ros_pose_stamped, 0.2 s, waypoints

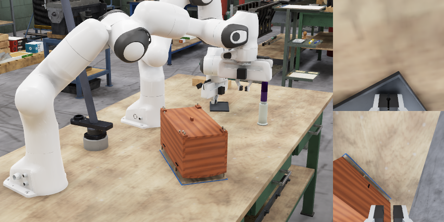R 545 215 266, 0 0 -100, 99 10 0, 11. L 201 748 19, 0 0 -100, 17 99 0, 2. Camera 1131 -1455 757, -46 83 -32, 88 48 -1
right_pose: {position: {x: 0.5451, y: 0.2153, z: 0.2665}, orientation: {x: 0.669, y: 0.743, z: 0.001, w: 0.002}}
right_gripper: {position: 0.0112}
left_pose: {position: {x: 0.2013, y: 0.7478, z: 0.0185}, orientation: {x: -0.083, y: -0.997, z: -0.001, w: 0.000}}
left_gripper: {position: 0.0019}

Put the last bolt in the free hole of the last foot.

right_pose: {position: {x: 0.5450, y: 0.2152, z: 0.2665}, orientation: {x: 0.673, y: 0.739, z: 0.000, w: -0.002}}
left_pose: {position: {x: 0.2038, y: 0.7434, z: 0.0285}, orientation: {x: -0.115, y: -0.993, z: 0.002, w: -0.017}}
left_gripper: {position: 0.0000}
